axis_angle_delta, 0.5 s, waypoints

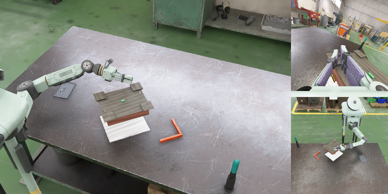R 802 -329 239, 13 -98 -17, -93 -18 33, 6. Base. Camera -465 -984 1448, 66 29 -69, 39 -92 -1

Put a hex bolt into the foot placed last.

position: -0.1 -0.8 -1.0; rotation: -0.79 0.58 0.21 2.2; gripper: 0.5
base: 0.0 0.0 0.0
